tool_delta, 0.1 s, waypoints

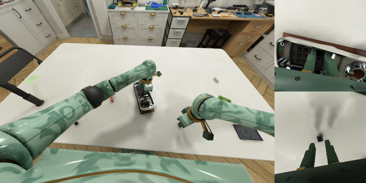R 244 499 138, 0 100 0, -92 0 -39, 24. L 53 517 355, 0 100 0, 22 0 -97, 20. Base. Camera 1311, 0 82 57, 100 0 0

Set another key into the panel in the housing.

R500500499 L500500486499501500500 B500500500
